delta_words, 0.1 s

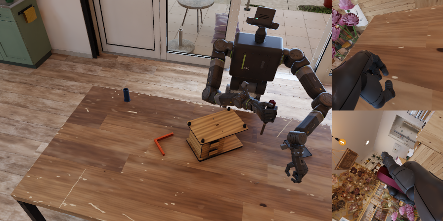R 511 823 877, 90 -28 -32, -36 -10 -93, 0, tips 67 96 77, 21 34 81, 5 28 68, -11 27 63, -27 37 72. L 641 1239 786, -25 96 -11, -40 0 92, 4, tips 18 -33 106, 18 -60 108, 6 -43 74, -10 -40 66, -21 -39 60. Base. Camera 2065, -1 69 73, 100 1 0

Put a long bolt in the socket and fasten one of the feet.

R right 0 tipaway 0t497499503i500500494m500502494r500502495l500501497 L left 48 down 13 away 10 cw 1 open 1t500500500i500501500m500500500r500500500l500500500 B500500500
